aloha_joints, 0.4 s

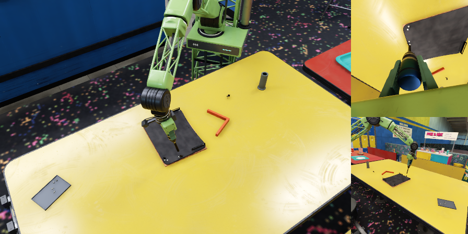R joints -2 51 72 10 65 41, 1000 75 958, -14 15 -98, -69 -72 -1, 36. Torso joints 630. Base. Camera 1764 399 1971, -63 -25 -73, -34 94 -3
[-0.039, 0.890, 1.262, 0.176, 1.134, 0.715, 0.34, 0.630, 0.000, 0.000, 0.000]

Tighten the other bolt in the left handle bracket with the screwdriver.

[-0.108, 0.815, 1.429, 0.017, 0.906, 0.859, 0.00, 0.630, 0.000, 0.000, 0.000]
